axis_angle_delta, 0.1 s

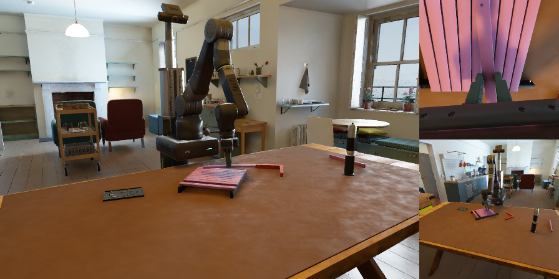R 458 -14 80, -3 10 -99, -78 62 9, 19. Base. Camera 1447 -700 415, -84 50 -19, 51 86 -1

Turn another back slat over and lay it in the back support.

position: 3.3 -4.0 0.3; rotation: 0.06 -0.61 -0.79 6.3; gripper: 0.0
base: 0.0 0.0 0.0
